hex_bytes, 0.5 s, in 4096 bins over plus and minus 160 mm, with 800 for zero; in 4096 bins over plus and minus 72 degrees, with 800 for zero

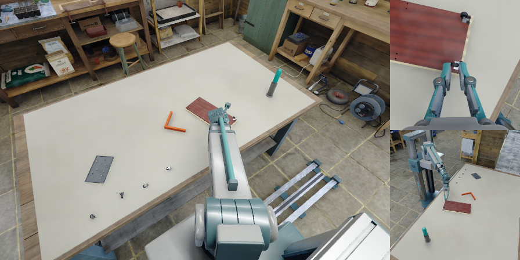R 163 839 671, 27 85 44, 88 -4 -47, 14. Base. Camera 902, 0 79 61, 100 0 0

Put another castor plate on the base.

7CB7EC83680980C80DE89800800800
